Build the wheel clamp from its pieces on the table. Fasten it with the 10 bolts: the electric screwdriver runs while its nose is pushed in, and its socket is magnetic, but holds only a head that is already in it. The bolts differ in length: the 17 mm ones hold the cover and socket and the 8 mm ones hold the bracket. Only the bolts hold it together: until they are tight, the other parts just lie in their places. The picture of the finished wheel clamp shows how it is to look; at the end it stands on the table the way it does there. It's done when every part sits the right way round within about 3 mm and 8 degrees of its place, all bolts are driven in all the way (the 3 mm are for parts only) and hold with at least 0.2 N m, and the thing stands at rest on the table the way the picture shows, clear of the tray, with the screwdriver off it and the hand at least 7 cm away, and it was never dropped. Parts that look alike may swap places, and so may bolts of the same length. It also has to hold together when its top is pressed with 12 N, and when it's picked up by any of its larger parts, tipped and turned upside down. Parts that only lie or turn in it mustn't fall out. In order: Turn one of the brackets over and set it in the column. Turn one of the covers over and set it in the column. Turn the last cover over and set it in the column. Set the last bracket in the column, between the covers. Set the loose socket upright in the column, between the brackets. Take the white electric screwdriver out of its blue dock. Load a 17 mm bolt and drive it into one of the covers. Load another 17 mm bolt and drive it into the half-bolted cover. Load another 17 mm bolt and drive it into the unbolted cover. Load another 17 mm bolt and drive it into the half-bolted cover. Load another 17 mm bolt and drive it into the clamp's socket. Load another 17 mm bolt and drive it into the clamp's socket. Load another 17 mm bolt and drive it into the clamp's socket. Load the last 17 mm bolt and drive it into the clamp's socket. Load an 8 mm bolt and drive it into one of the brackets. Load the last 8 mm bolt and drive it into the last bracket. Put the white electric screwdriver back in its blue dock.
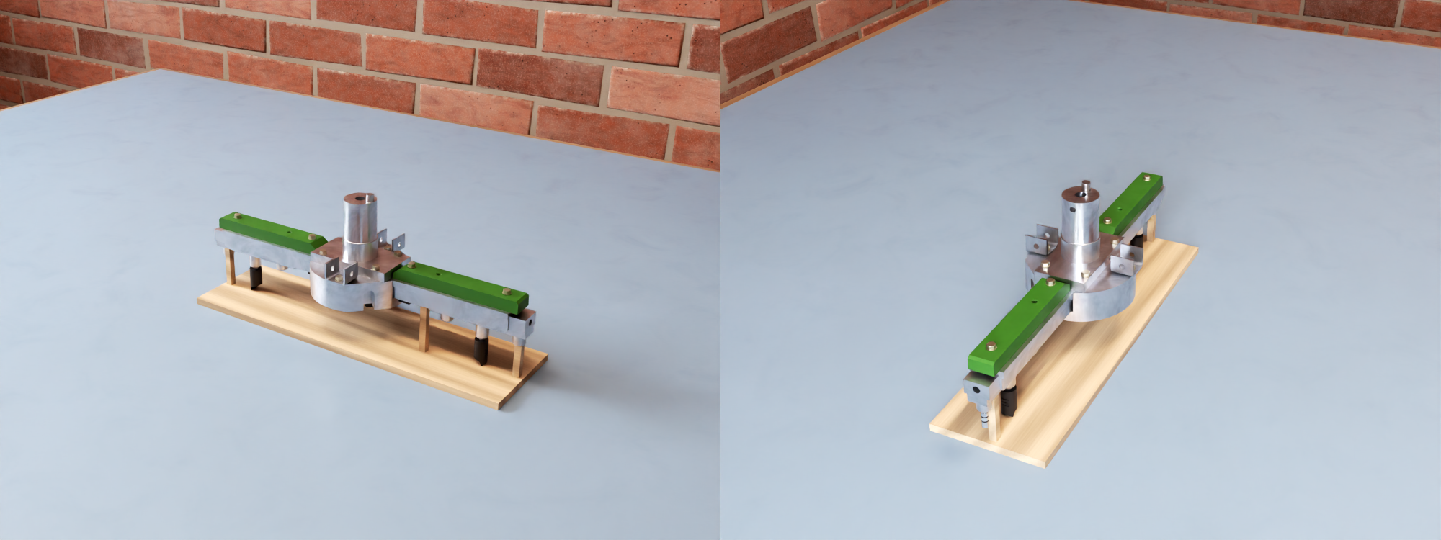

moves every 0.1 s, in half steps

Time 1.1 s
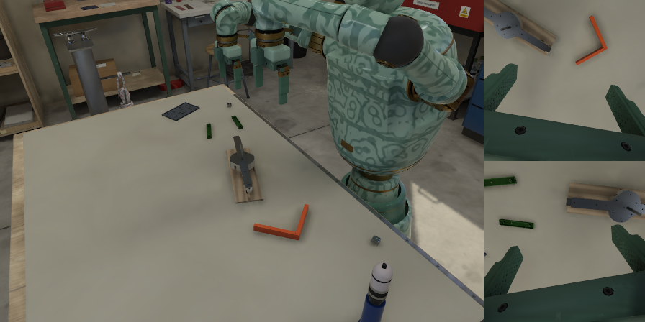C535 R483631547501600501544500410110e504589615 L514604467499600501545501411110e571560424

R502498500 L502498500
hold
hold
R500500500 L500500500
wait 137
B500493500
B500481500
B500470500
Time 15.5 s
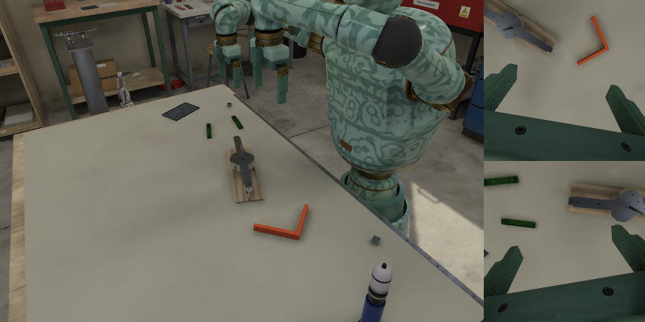C535 R482630549501600501544501410110e502589618 L513604469499600501545501411110e569560427

B500463500
B500463500
B500471500
B500483500
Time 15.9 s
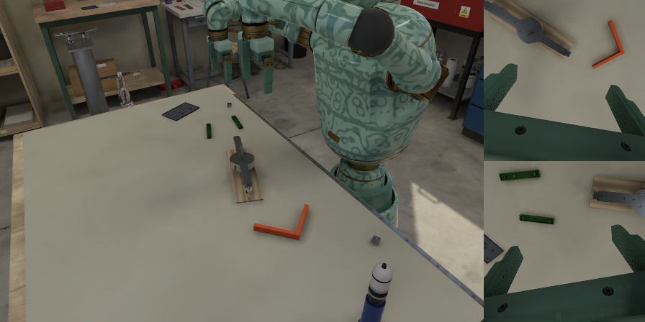C535 R475631564501600500544500410110e496589631 L505604484499600500545501411110e563560440

hold
hold
hold
hold
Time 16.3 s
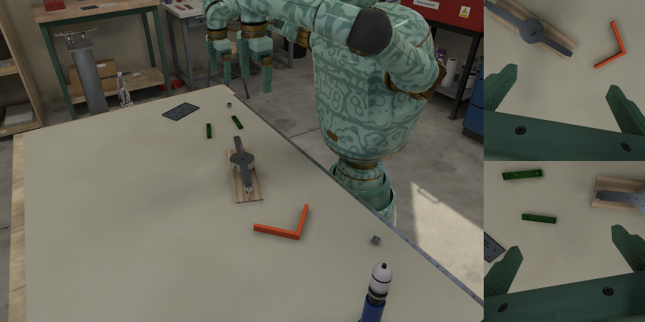C535 R475631565501600501544500410110e495589633 L505604484499600501545501411110e562560442

hold
hold
hold
hold
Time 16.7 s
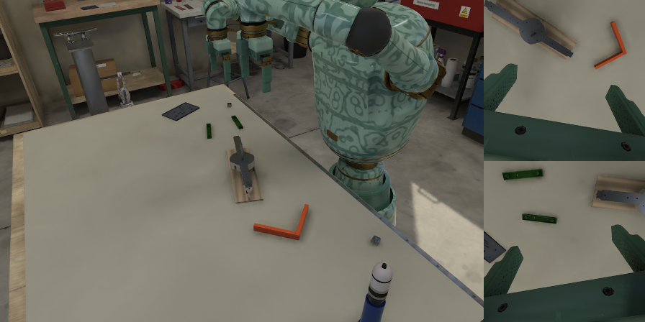C535 R475631565501600501544500410110e495589633 L505604485499600500545501411110e562560442

hold
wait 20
L506502496500498500500
L518514487500494500500
L535528475500490500500
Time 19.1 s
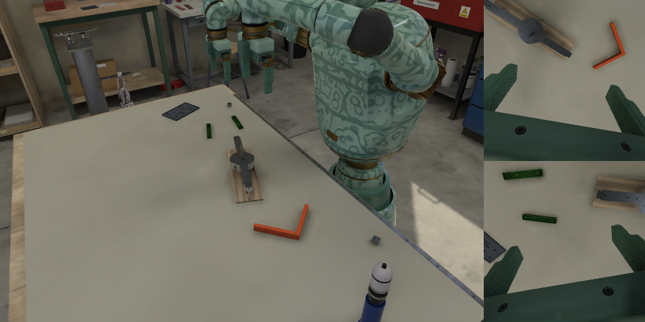C535 R474631565501600501544500410110e495589633 L506605483499600500547501412110e563561439

L551542463500484500500
L563550454500480500500
L567554450500478500500
L567556450500478498500
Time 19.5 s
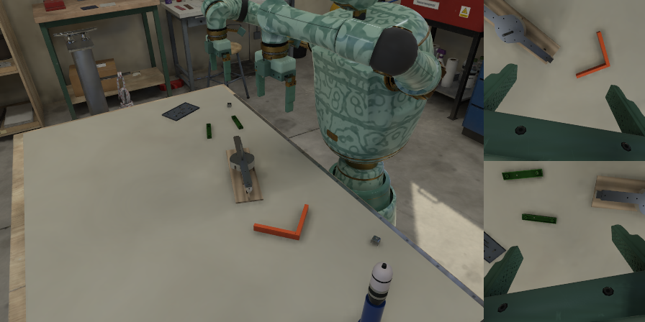C535 R475631565501600501544500410110e495589633 L519616474498600500559501419110e573567426

L567556450500478498500
L567558450500478498500
L565556450500478500500
L567556450500478500460
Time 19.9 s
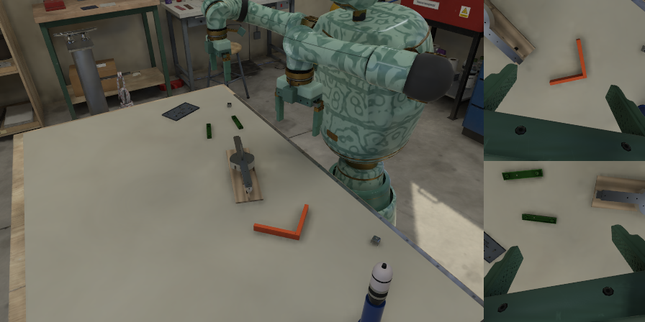C535 R475631565501600501544500410110e495589633 L533629463498600500572502430110e587576414

L567556450500478498460
L565556450500478498460
L565554450498478498475
L567554450498478500500
